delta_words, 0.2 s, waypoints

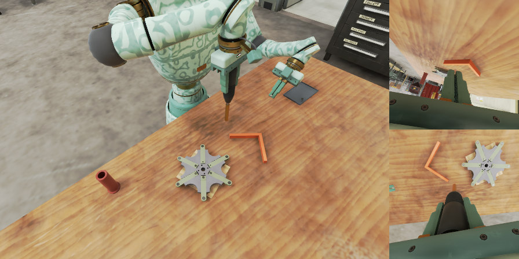R 76 401 479, 2 100 -3, -71 0 -70, 35. L 284 595 632, -57 68 -47, 71 12 -70, 3. Base. Camera 712, -6 79 62, 100 7 0

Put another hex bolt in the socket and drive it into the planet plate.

R right 14 up 15 away 31 tipaway 0 close 10 L left 50 up 9 near 26 tipnear 8 cw 1 tipleft 6 close 3 B500501500
